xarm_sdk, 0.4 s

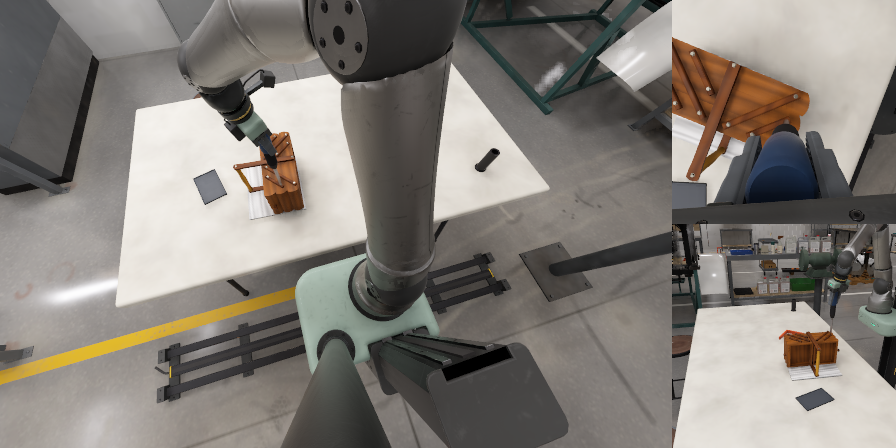R 451 190 346, 9 -21 -97, -92 -40 0, 34. Base. Camera -10 134 802, 39 -11 -91, -28 -96 0
arm.set_servo_cartesian([450.6, 190.1, 345.7, 179.9, -13.4, -66.5])
arm.set_gripper_position(264)
base.move(0.0, 0.0, 0.0)

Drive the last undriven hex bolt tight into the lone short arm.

arm.set_servo_cartesian([450.8, 190.0, 341.5, 179.9, -13.4, -66.5])
arm.set_gripper_position(187)
base.move(0.0, 0.1, 0.0)
